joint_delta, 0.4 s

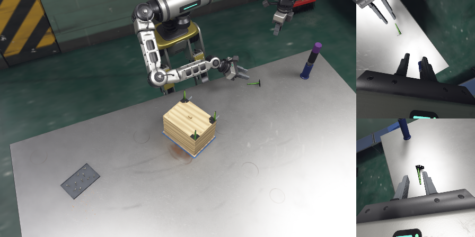R joints 53 16 -87 102 -160 37 39, 402 160 838, 39 77 -51, 89 -45 0, 34. L joints 111 65 -91 106 104 -105 69, 400 311 1056, 0 1 -100, -44 90 1, 30. Torso joints 380. Base. Camera 1235 -743 2148, -49 29 -82, 52 85 -1

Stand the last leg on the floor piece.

R453491512462480471469500 L500500500500500501500500 B500500500
